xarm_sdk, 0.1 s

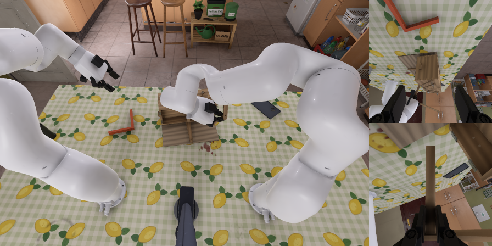R 358 -128 185, 15 -78 -61, 94 -8 33, 16. L 479 353 256, 0 -57 -82, 100 0 0, 75. Camera -89 3 796, 55 2 -83, 4 -100 0
right.set_servo_cartesian([357.7, -128.2, 184.8, 151.4, 45.8, 64.0])
right.set_gripper_position(153)
left.set_servo_cartesian([478.6, 352.7, 256.0, 179.8, 34.8, 89.9])
left.set_gripper_position(718)

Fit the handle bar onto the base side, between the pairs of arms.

right.set_servo_cartesian([346.3, -80.3, 184.1, 161.7, 52.9, 81.2])
right.set_gripper_position(2)
left.set_servo_cartesian([478.6, 352.7, 255.9, 179.9, 34.9, 89.9])
